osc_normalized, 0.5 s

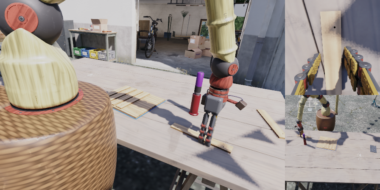R 396 -394 22, -1 0 -100, -98 19 1, 52. Base. Camera -223 -411 437, 82 41 -41, 46 -89 4

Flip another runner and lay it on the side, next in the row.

[-0.004, -0.001, 0.010, 0.000, 0.000, 0.000, 0.52, 0.000, 0.000, 0.000]
